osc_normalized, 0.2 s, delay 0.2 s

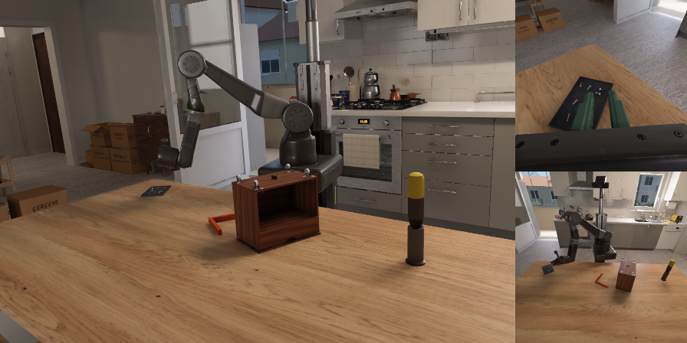R 171 -577 101, -64 -63 -45, -71 71 2, 20. Base. Camera 1608 633 503, -86 -45 -23, -45 89 -7

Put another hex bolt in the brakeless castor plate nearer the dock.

[-0.053, -0.209, -0.123, -0.026, 0.013, -0.052, 0.64, 0.000, 0.000, 0.000]
